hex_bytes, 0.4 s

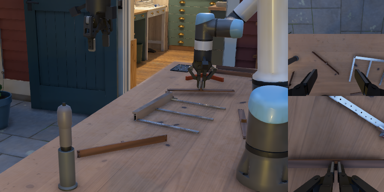R 252 462 1693, 0 100 -1, -100 0 1, 7. L -136 220 1243, 0 100 -1, 37 1 93, 85. Camera 513, 0 29 96, 100 -1 0

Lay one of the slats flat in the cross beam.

97182D61C81080F493FFF800800800800800800000
